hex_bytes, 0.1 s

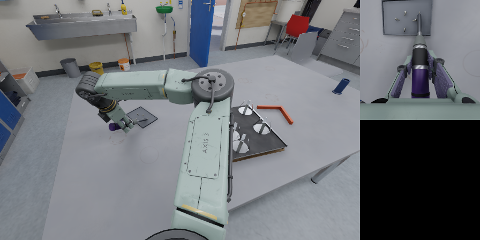R -241 478 498, 11 94 31, 75 13 -65, 32. Base. Camera 540, 0 67 74, 100 0 0

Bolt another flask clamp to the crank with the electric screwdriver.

83A7FA815800800800D50800800800
